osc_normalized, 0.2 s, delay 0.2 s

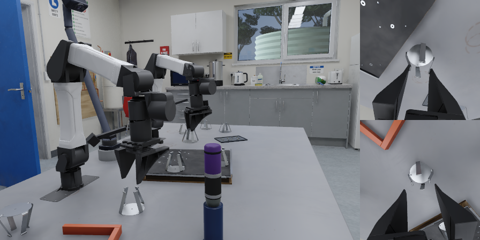R 322 -371 90, 1 1 -100, -93 37 -1, 60. L 310 167 112, 7 6 -100, -61 79 1, 43. Camera 672 -941 344, -34 93 -16, 94 34 -3

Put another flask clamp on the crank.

[0.000, 0.000, 0.000, 0.000, 0.000, 0.000, -0.59, 0.010, -0.125, 0.017, 0.002, -0.005, -0.389, 0.13]
